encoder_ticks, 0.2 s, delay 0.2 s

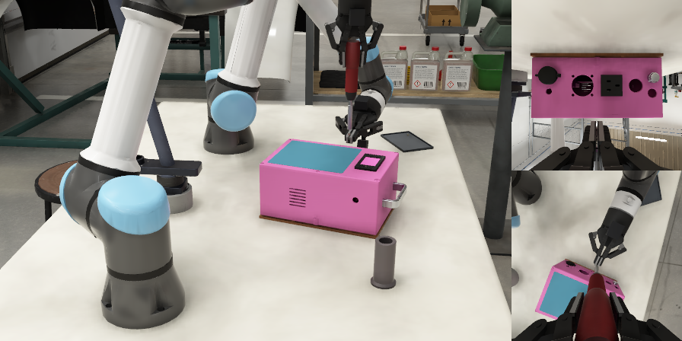R joints 47 24 64 87 89 128, 414 155 332, 0 1 -100, 99 15 0, 37. L joints -17 16 124 69 33 16, 419 178 130, -26 -95 -18, 97 -26 0, 2. Camera 427 -1422 690, -14 91 -38, 99 15 -2
2580,2316,2772,3041,3066,3505,37,1858,2236,3463,2838,2426,2229,2

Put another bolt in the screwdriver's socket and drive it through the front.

2580,2313,2791,3061,3067,3388,27,1858,2235,3463,2838,2426,2229,0
